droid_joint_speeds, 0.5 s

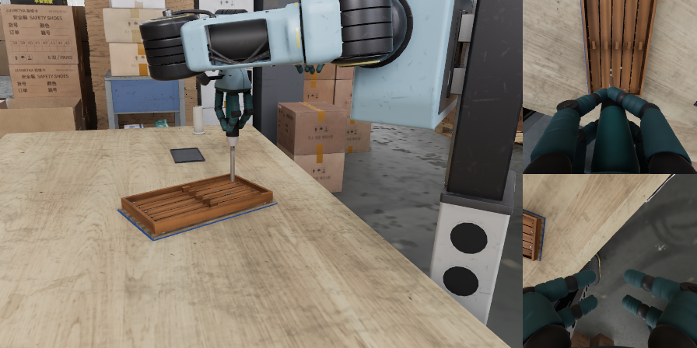R joints 77 79 -59 118 -84 107 -51, 395 -341 278, 0 0 -100, 1 -100 0, 30, tips 19 -23 109, 19 23 109, -19 23 109, -19 -23 109. L joints 82 23 -81 102 -96 96 57, 421 21 192, -1 -1 -100, 93 -36 0, 0, tips 22 3 129, 19 -8 131, -19 -1 128, -19 9 132. Torso joints 684. Base. Camera -132 851 411, 47 -82 -32, -86 -50 2

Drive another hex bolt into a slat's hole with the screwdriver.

[0.00, 0.00, 0.00, 0.00, 0.00, 0.00, 0.00, 0.73, 0.000, 0.000, 0.000, 0.000, 0.000, 0.000, 0.000, 0.000, 0.000, 0.000, 0.000, 0.000, -0.06, 0.01, -0.05, -0.01, -0.05, -0.05, -0.02, 1.00, 0.000, 0.000, 0.000, 0.000, 0.000, 0.000, 0.000, 0.000, 0.000, 0.000, 0.000, 0.000, 0.000, 0.000, 0.000, 0.000]
